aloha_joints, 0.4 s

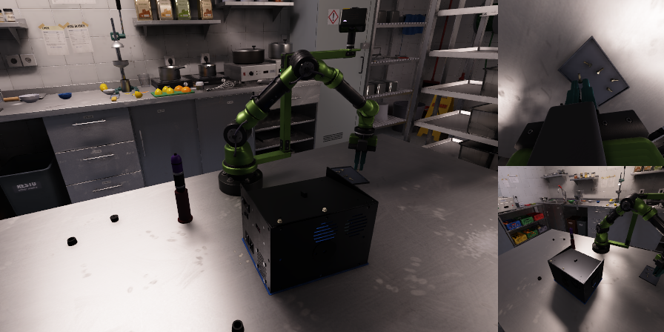R joints -51 40 25 92 -40 65 116, 170 427 52, 2 -5 -100, -75 -66 1, 8. Camera 886 -369 524, -83 38 -42, 43 90 -3
[-0.894, 0.696, 0.440, 1.608, -0.694, 1.130, 2.018, 0.09]

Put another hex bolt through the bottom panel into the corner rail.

[-0.829, 0.646, 0.433, 1.568, -0.851, 1.420, 1.462, 0.00]
